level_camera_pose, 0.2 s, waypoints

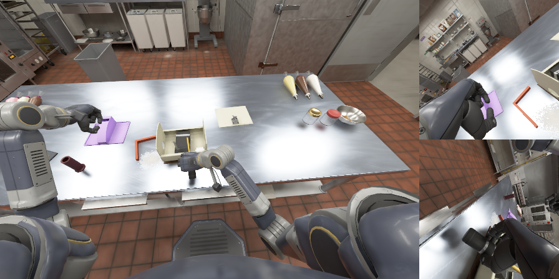R -87 594 290, -9 88 47, -98 0 -19, 30, tips 15 24 124, 21 68 126, 4 68 125, -13 67 122, -27 64 109. L -430 410 367, -1 99 14, 7 14 -99, 3, tips 18 -34 106, 18 -60 108, 6 -44 74, -10 -40 66, -21 -39 60. Base. Camera 673, 0 80 59, 100 0 0
R478649322491588547402500481030t500500500i500500500m500500500r500500500l500500500 L393603342499599514507514401003t500500500i500500500m500500500r500500500l500500500 B500500500

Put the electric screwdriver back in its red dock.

R478648322491588547402500481015t501531489i499483495m500490496r500497499 Li500501500m500500499r500499499
